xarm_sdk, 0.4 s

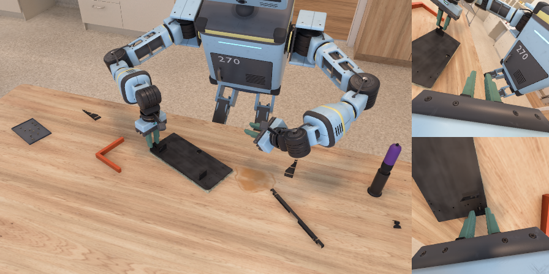R 523 -232 46, -1 0 -100, 91 -42 -1, 22. L 474 124 166, -53 -77 -35, -82 37 43, 20. Base. Camera 1442 256 942, -73 -22 -65, -30 95 1
right.set_servo_cartesian([523.1, -232.0, 45.9, -179.5, 0.5, 65.5])
right.set_gripper_position(174)
left.set_servo_cartesian([474.3, 123.8, 166.2, 128.6, -56.4, -68.3])
left.set_gripper_position(156)
base.move(0.0, 0.0, 0.0)

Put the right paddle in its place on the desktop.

right.set_servo_cartesian([522.7, -233.3, 43.4, -179.5, 0.5, 65.5])
right.set_gripper_position(106)
left.set_servo_cartesian([474.3, 123.8, 166.3, 128.6, -56.4, -68.3])
base.move(0.1, -0.1, 0.0)
